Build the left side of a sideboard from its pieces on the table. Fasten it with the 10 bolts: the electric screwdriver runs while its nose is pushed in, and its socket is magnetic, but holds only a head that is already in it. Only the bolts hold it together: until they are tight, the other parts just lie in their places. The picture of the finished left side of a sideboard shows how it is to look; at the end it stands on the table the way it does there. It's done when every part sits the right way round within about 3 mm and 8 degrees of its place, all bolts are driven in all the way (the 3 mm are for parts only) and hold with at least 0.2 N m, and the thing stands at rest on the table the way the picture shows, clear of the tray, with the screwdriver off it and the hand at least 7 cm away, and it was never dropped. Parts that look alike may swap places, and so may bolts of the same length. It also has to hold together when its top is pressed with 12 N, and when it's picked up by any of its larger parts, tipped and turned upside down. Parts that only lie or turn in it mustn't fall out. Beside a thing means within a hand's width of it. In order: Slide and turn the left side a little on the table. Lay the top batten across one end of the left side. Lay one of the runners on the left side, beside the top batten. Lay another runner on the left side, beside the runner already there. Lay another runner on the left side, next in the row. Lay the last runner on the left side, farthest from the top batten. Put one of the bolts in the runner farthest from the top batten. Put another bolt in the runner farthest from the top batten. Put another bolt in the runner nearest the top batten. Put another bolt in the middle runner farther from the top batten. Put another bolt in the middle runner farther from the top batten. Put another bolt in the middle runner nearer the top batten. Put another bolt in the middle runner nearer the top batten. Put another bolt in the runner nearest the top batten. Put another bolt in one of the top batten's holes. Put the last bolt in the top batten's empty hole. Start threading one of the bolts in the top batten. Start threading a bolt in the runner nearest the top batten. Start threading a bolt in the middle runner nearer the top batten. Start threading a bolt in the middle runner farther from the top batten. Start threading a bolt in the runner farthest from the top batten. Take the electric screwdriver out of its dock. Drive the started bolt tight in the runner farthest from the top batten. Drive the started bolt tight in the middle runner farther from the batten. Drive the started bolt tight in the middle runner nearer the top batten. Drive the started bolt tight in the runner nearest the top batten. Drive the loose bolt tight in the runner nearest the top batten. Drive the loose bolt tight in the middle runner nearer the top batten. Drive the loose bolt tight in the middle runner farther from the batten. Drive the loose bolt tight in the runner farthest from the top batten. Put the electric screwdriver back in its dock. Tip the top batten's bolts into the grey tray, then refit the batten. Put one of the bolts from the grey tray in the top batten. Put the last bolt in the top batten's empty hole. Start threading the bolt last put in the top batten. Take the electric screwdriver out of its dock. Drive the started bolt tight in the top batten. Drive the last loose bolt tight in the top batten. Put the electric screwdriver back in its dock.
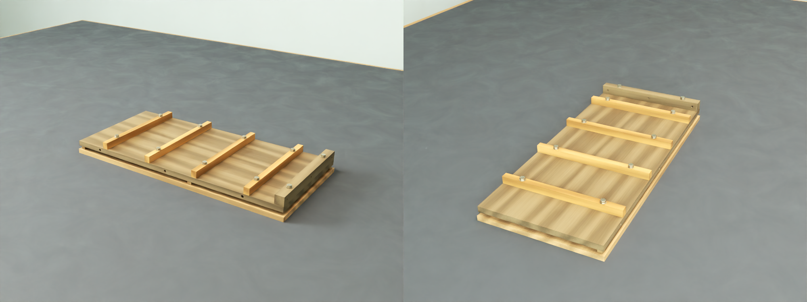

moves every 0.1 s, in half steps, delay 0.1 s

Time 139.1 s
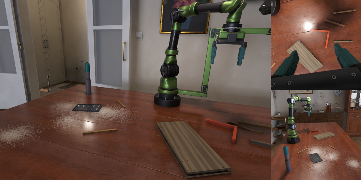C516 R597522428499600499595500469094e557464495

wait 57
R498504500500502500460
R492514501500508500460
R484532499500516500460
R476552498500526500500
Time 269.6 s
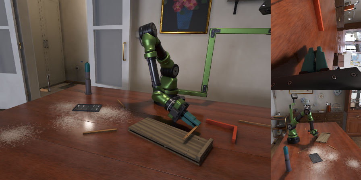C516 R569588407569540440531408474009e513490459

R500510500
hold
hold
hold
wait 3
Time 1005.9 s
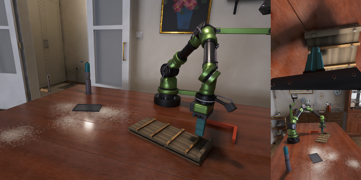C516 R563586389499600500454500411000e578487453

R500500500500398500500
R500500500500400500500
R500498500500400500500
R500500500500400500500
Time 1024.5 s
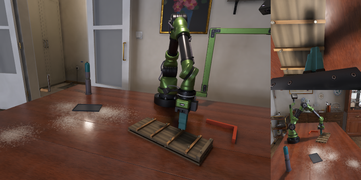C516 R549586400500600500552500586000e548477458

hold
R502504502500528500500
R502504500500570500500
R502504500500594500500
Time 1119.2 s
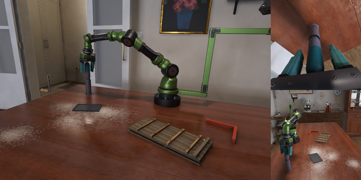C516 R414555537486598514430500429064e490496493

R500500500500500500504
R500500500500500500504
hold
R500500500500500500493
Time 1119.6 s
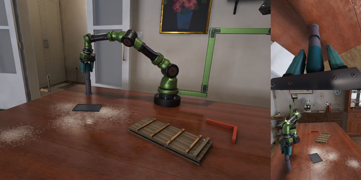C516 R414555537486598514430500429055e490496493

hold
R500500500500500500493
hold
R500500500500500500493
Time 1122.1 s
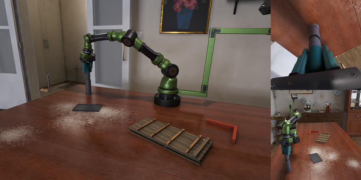C516 R414555538486598514430500429036e490496493

R505480495
R508474491
R510470487
R512468488
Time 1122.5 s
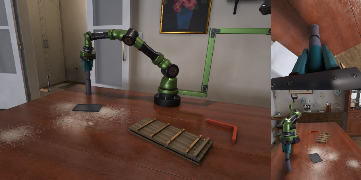C516 R415551536486598514430500429036e491494492

R512468488
R514468486498500498504
R516468486
R516470486498500498504
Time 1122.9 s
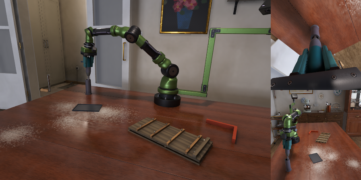C516 R418543534486598515430501429034e496490490

R514474486
R517476484498500498504
R517478481
R517476482
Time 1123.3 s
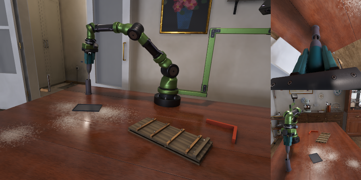C516 R421537531484597517430501428034e500486488

R513474484
R510470487
R510460489
R510456489
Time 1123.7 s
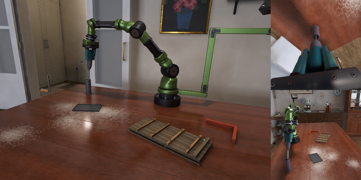C516 R422530530485597516430501428034e501485488

R508464491
R502476498
hold
R500496500
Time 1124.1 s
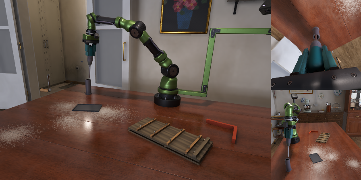C516 R423525528487598514430501429034e501484490

hold
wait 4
R500498500500500502490
hold
hold
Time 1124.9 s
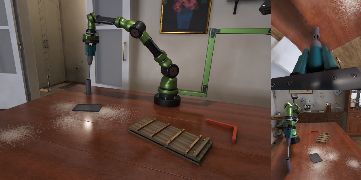C516 R423525528486598514430500429034e501484490

hold
hold
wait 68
R505490495500498498500
R512482486500494498500
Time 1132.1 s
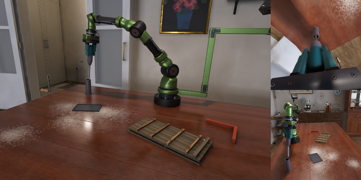C516 R423525528486598514430500428034e501484490

R523468471500486498500
R535458461501480496500
R547454449501476494500
R557454438501474494500
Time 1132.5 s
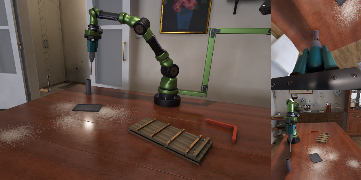C516 R431516520487598513441503419034e510478487

R563462433501472494500
R568472430501470494500
R569478426501470494500e578468494
R567482424501472494500
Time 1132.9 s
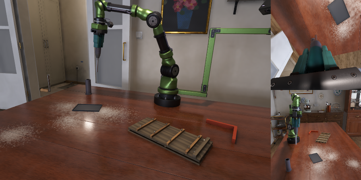C516 R445509504488599511461506408034e527470485

R567486426499472494500
R569486426499470494500
R569486424501470494500
R571488424501472494500
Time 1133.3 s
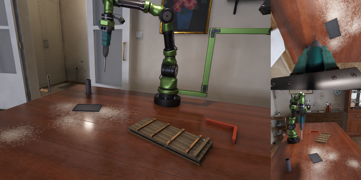C516 R460506488489599509482507402034e542465493

R571490426499472494500
R568492428499470494500
R568500428499470494500
R568508428499470496500
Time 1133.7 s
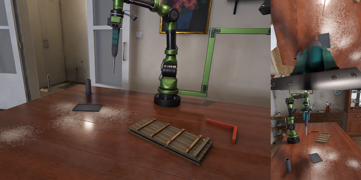C516 R475505472491599507504507400034e548464503

R568512428499470496500
R568514428499472496500
R568518430499472496500
R568520432499470496500
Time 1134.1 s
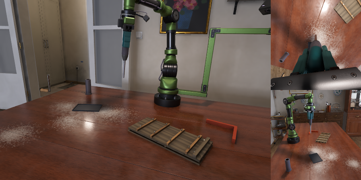C516 R488508458493600505524506403034e549464507

R568518430499470496500
R568516428499472496500
R566522430499472496500
R563530433499470496500
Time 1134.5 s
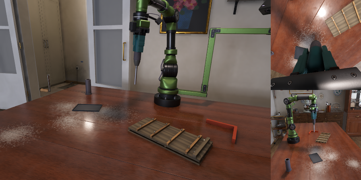C516 R503513443495600503545505411034e549464506

R559542439498470498500
R555556446498470498500
R546568455498472498500
R534576463496474497500
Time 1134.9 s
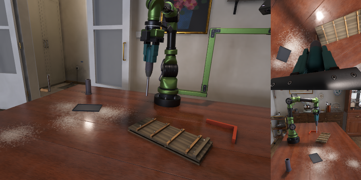C516 R517526428497600501566503425034e550464499

R525568470496478497500
R520556479498484498500
R512538488
R505520495500496500500
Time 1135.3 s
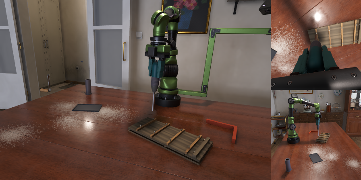C516 R522539423498600499575501434034e550464494

hold
hold
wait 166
R500500500
R500502500
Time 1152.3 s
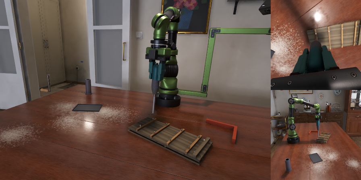C516 R522540423498600499576501435034e550464494

R500506500
R502514502
R504518503
R502516500
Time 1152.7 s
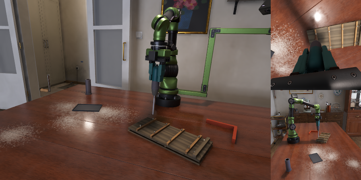C516 R522543423498600499576501435034e550464494

R502510500
R502504500
hold
hold
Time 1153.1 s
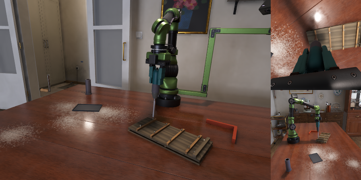C516 R523545423498600499576501435034e550464493

hold
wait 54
R500502500
R500504500
R500504500
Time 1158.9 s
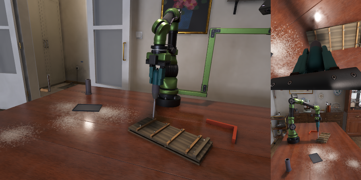C516 R523546423498600499576501435034e550464493

R500504500
R500504500
R500504500
R500504500
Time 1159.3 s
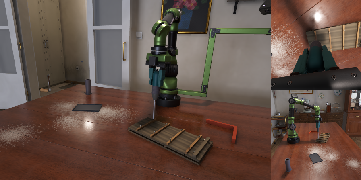C516 R523547423498600499576501435034e550464493

R500506500
hold
R500508500
hold
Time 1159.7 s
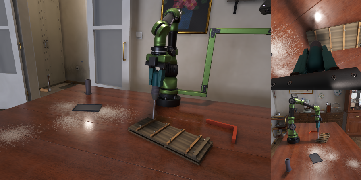C516 R522547423498600499576501435034e550464492

hold
R502506500
hold
hold
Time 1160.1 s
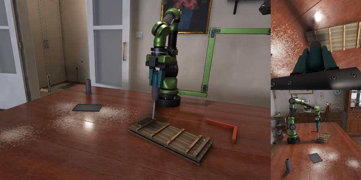C516 R523548423498600499576501435034e550464492

hold
hold
hold
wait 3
R498508500
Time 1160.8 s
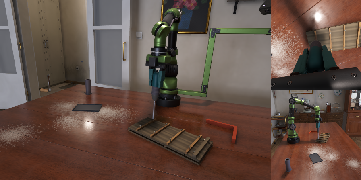C516 R523548423498600499576501435034e550464492

R498510500
hold
R500508500
R500510500
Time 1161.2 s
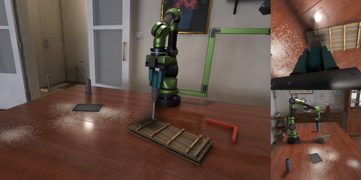C516 R522548423498600499576501435034e550464492

hold
hold
R500510500
hold
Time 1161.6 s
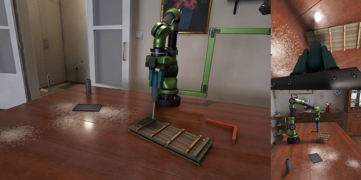C516 R522548423498600499576501435034e550464491

R500510500
R500512500
hold
hold
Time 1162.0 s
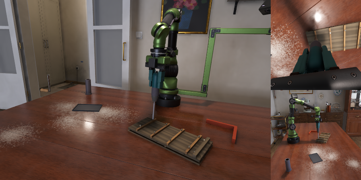C516 R522549423498600499576501435034e550464491

R500510500
hold
R500510500
R500512500
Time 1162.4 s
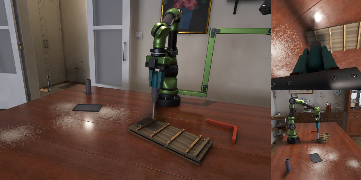C516 R522549423498600499576501435034e550464491

hold
hold
R500510500
hold
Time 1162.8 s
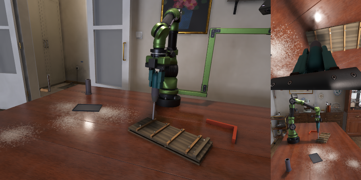C516 R522549423498600500576501435034e550464491

hold
R500510500
hold
R500510500
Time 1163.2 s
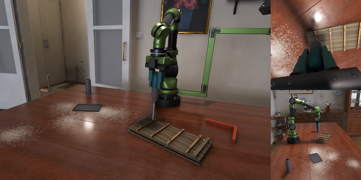C516 R522549423498600499576501435034e550464491

hold
R500510500
R500512500
hold
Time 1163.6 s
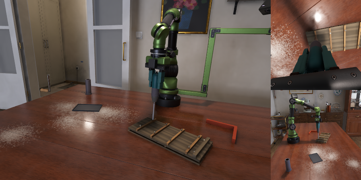C516 R522549423499600500576501435034e550464491

hold
hold
hold
hold
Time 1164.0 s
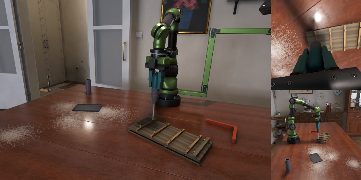C516 R522549423499600500576501435034e550464491

hold
hold
hold
hold
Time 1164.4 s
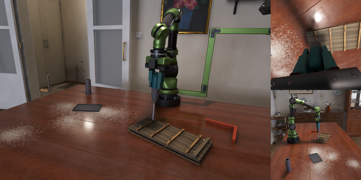C516 R522549423499600500576501435034e550464491

R500512500
hold
R500510500
hold
